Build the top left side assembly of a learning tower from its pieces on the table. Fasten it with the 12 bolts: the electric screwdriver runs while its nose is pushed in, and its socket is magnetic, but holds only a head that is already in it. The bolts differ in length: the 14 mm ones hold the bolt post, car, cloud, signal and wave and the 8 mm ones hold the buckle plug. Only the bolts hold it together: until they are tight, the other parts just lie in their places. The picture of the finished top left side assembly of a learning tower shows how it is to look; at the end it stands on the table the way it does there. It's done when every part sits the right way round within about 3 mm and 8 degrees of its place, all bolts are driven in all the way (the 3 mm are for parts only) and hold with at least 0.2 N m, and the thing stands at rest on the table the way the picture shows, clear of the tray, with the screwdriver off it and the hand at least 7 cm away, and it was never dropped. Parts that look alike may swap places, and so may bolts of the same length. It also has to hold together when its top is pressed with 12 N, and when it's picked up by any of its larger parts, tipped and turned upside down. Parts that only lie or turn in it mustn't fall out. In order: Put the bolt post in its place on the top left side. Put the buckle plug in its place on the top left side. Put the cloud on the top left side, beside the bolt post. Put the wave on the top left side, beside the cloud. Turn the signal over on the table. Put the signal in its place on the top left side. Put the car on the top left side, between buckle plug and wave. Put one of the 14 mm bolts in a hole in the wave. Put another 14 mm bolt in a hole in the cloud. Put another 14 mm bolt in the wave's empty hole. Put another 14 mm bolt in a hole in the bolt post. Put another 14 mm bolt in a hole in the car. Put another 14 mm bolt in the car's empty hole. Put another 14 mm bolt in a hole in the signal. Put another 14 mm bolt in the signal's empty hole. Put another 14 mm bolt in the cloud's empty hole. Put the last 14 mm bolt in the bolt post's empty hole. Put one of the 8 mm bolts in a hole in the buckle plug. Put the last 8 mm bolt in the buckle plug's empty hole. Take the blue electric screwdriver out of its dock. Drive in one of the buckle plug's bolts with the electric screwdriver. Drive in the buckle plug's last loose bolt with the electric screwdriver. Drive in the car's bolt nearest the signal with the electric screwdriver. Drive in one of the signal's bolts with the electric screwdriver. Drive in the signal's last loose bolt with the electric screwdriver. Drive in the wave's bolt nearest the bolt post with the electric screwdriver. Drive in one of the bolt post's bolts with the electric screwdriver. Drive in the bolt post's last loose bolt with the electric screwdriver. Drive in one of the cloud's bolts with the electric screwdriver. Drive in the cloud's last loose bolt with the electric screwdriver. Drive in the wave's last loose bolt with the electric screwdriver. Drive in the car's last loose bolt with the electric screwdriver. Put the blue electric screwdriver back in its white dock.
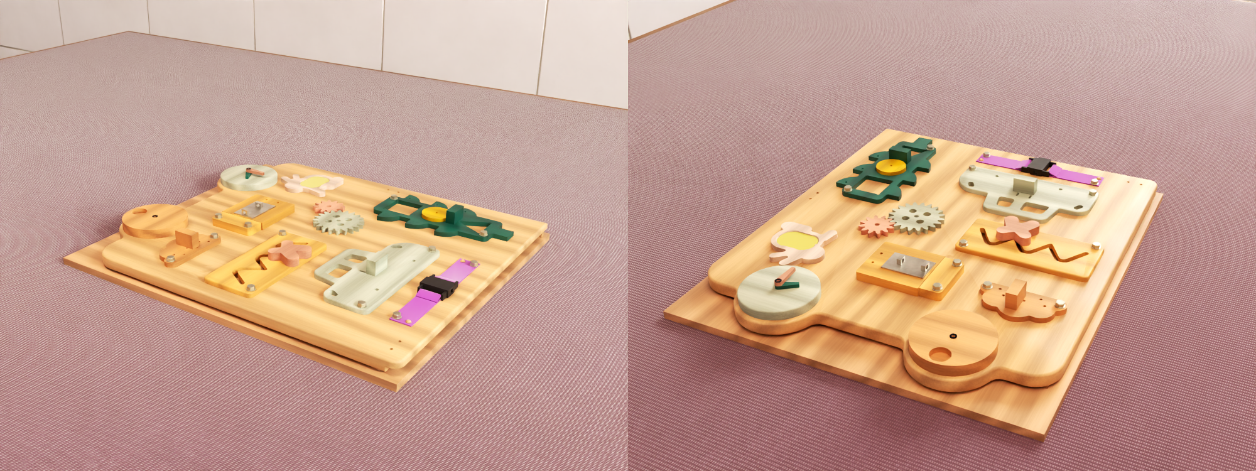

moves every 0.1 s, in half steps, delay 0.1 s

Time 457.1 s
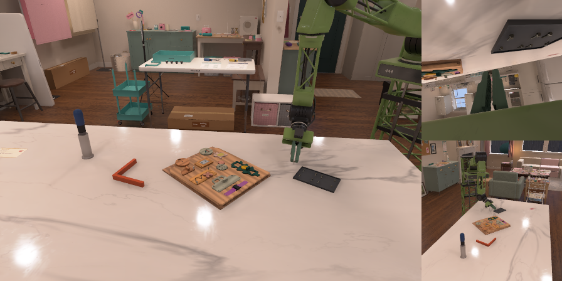C527 R575637468479551417598508480006e601490528

R421498508516448530500
R418500507518448534500
R420500506521448534500
R421500505525452537500
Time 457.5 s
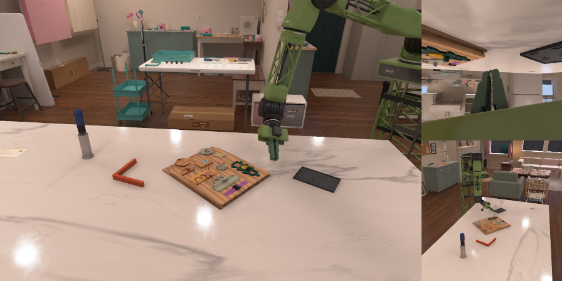C527 R557637469499558419593530521006e598493535

R421498505527454540500
R423500504527454540500
R425500503530456540500
R426500501530458540500
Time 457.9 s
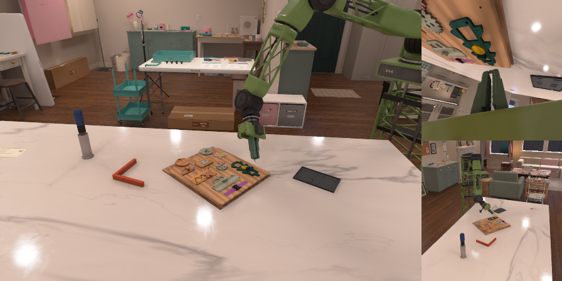C527 R540637471507574433567546559006e598494534

R427498503531460542500
R428500505532460541500
R428500505533460543500
R426500504532460544500
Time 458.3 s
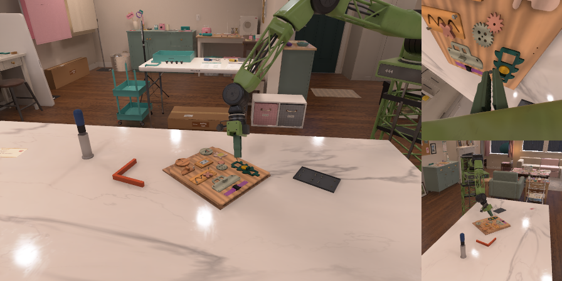C527 R524636472500589454529544585006e599497528

R422500506531460542500
R422500506532460541500
R423504504531460542500
R426510501531462542500
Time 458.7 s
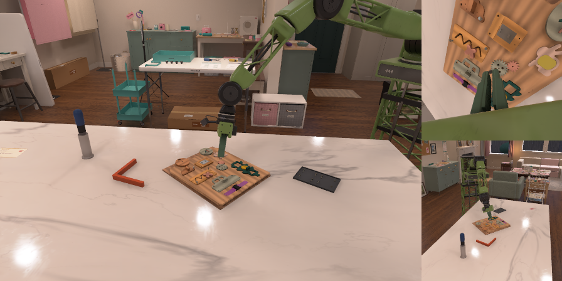C527 R506636473482595473489525596006e599502524

R436518505526468535500
R452528504519474528500
R469532504513482520500
R487526502508490512500
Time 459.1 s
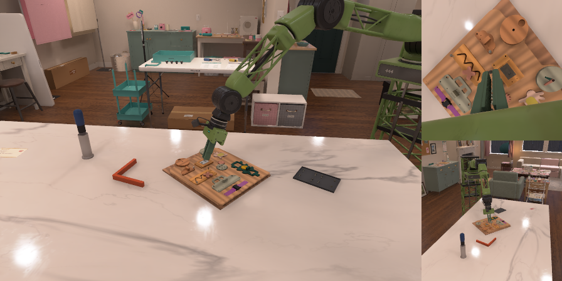C527 R493640474465592483463503593006e599511521

R498516501
hold
hold
R502502499
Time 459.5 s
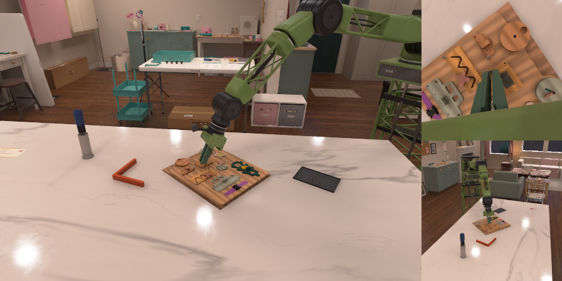C527 R492642474462591484461500592006e599512520

hold
hold
hold
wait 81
R500504500
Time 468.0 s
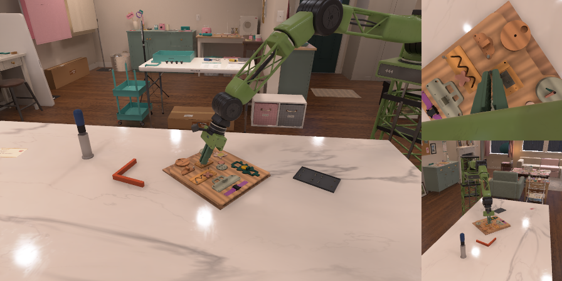C527 R492643474462591484461500592006e599513520

R502508499
R502508499
R502506499
R500504500
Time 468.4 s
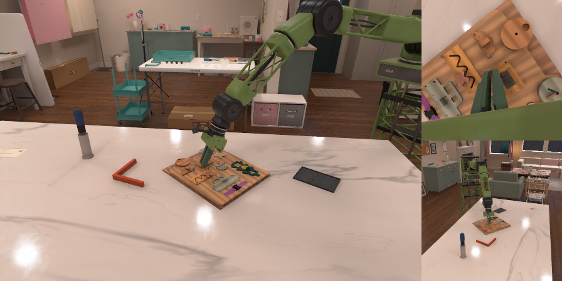C527 R493644474462591484461500592006e599514520

R500506500
hold
R500504500
R500504500
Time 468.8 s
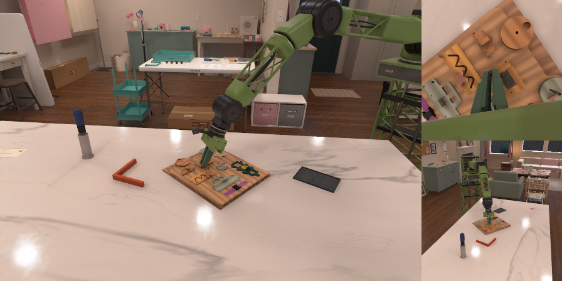C527 R493645474462591484461500592006e599514520

R500506500
R500506500
hold
hold
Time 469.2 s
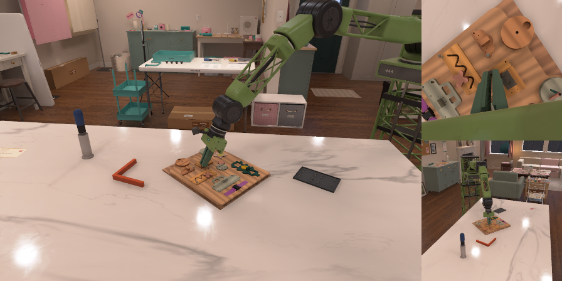C527 R493645474462591484461500592006e599515520

hold
hold
hold
hold
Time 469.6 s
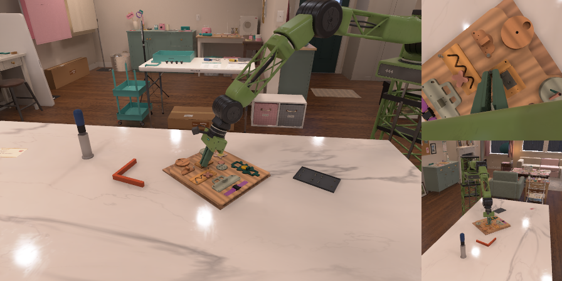C527 R493645474462591484461500592006e599515520

R500504500
hold
hold
hold
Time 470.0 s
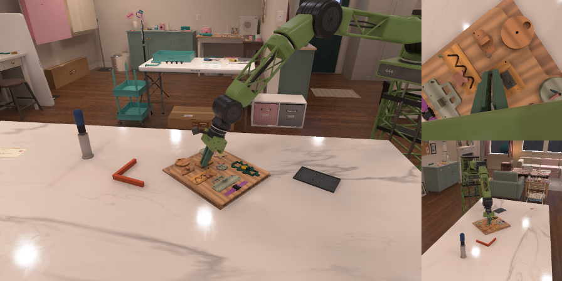C527 R493645474462591484461500592006e599514520

hold
hold
hold
hold
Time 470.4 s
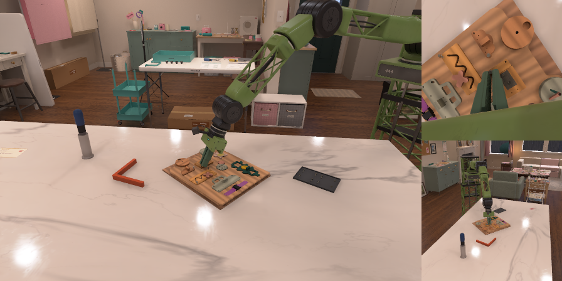C527 R493645474462591484461500592006e599514520

hold
hold
hold
hold
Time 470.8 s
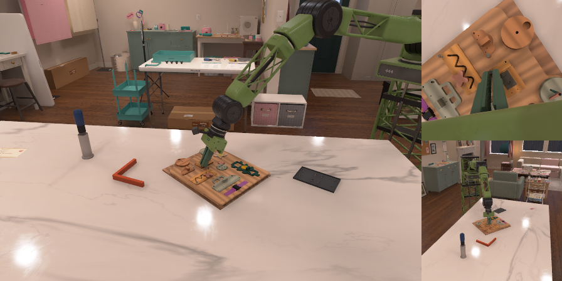C527 R493645474462591484461500592006e599514520

hold
hold
hold
hold
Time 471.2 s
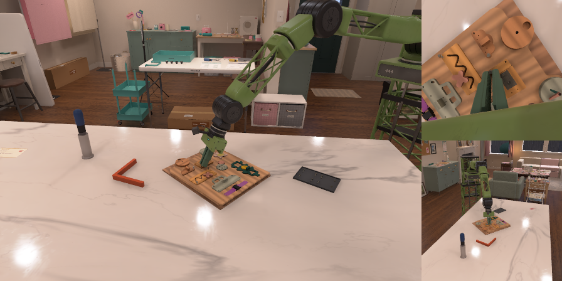C527 R493645474462591484461500592006e599514520

hold
hold
hold
hold
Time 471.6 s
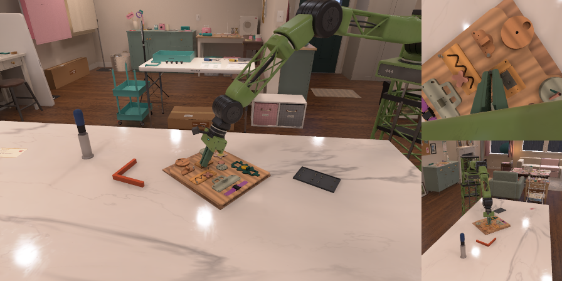C527 R493645474462591484461500592006e599514520

hold
hold
hold
hold
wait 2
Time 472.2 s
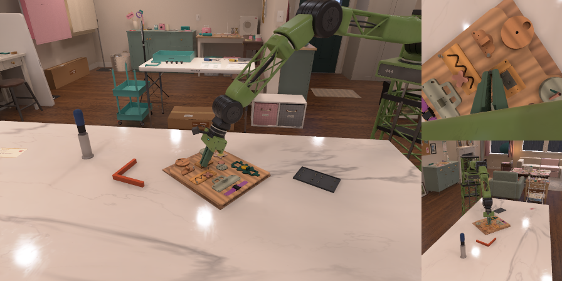C527 R493645474462591484461500592006e599514520

hold
hold
hold
hold
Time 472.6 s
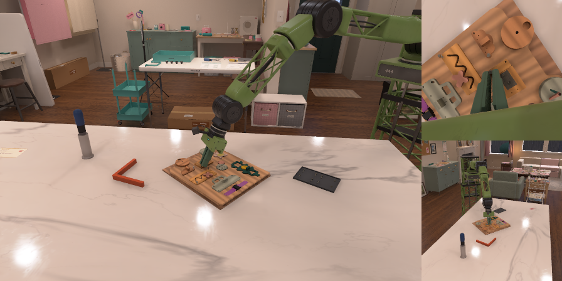C527 R493645474462591484461500592006e599514520

hold
hold
hold
hold
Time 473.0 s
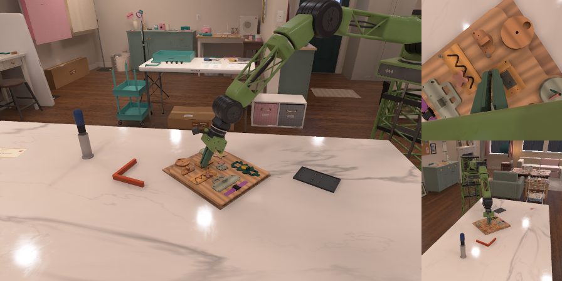C527 R493645474462591484461500592006e599514520

hold
hold
hold
hold
hold
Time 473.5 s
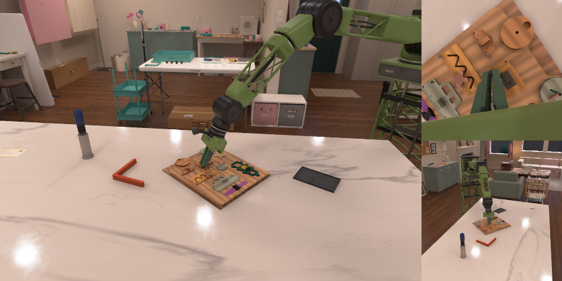C527 R493645474462591484461500592006e599514520

hold
hold
hold
hold
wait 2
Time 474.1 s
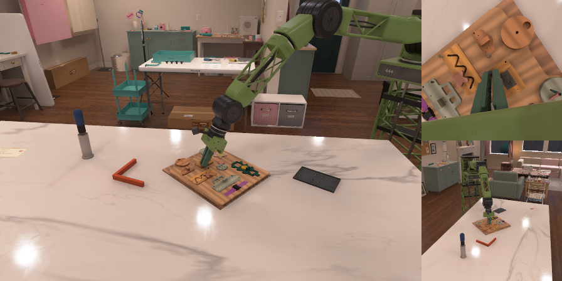C527 R493645474462591484461500592006e599514520

hold
hold
hold
hold
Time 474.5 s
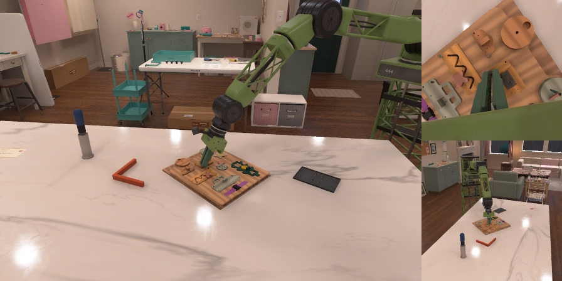C527 R493645474462591484461500592006e599514520

hold
hold
hold
hold
hold
